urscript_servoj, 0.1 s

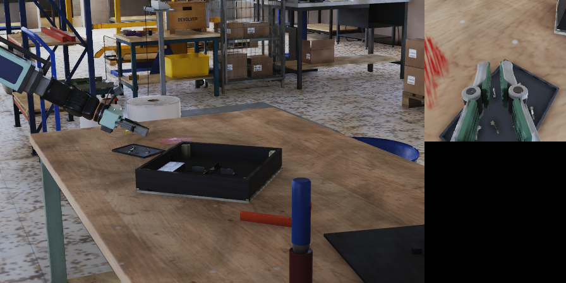R joints 10 58 11 11 -115 -15 -58, 641 -162 67, 82 -39 -41, -43 -90 -1, 10. Torso joints 685. Base. Camera 25 -2271 583, 36 90 -25, 92 -38 -2
servoj([0.1747, 1.0167, 0.011, 0.011, -2.0033, -0.2665, -1.0110])
rq_move(228)
set_torso([0.685])
set_base([0.000, 0.000, 0.0000])

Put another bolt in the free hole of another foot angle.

servoj([0.1822, 0.9703, 0.016, 0.016, -2.2528, -0.2618, -0.7780])
